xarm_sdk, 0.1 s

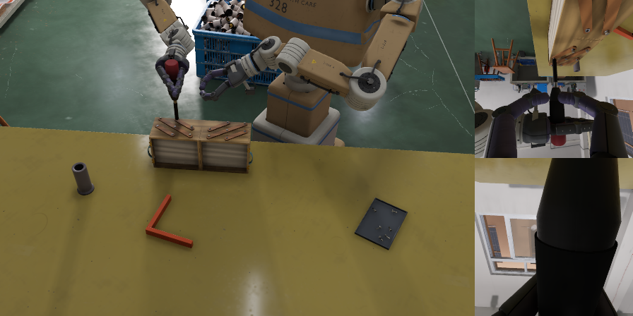R 559 -133 1052, 87 49 0, -49 87 0, 0, tips 0 24 143, 0 31 158. L 442 -111 982, 56 -66 -50, 77 64 0, 12, tips 0 14 130, 0 -14 131. Base. Camera 1282 576 1781, -60 -39 -70, -56 83 1
right.set_servo_cartesian([558.6, -133.1, 1051.6, 177.9, 89.8, -153.1])
right.set_gripper_position(0)
right.move_thumb(0.0, 24.0, 142.6)
right.move_index(0.0, 30.9, 157.6)
left.set_servo_cartesian([441.6, -111.3, 982.1, 179.8, 60.0, 129.8])
left.set_gripper_position(80)
left.move_thumb(0.0, 14.2, 130.0)
left.move_index(0.0, -14.3, 130.5)
base.move(0.0, 0.0, 0.0)

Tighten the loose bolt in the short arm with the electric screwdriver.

right.set_servo_cartesian([558.7, -133.1, 1051.7, 186.8, 89.6, -144.2])
right.move_thumb(9.0, 58.0, 108.6)
right.move_index(-8.0, -31.1, 135.6)
left.set_servo_cartesian([441.9, -111.3, 981.9, 179.8, 60.0, 129.8])
left.move_thumb(0.0, 14.0, 130.0)
left.move_index(0.0, -13.5, 130.4)
base.move(0.0, 0.1, 0.0)
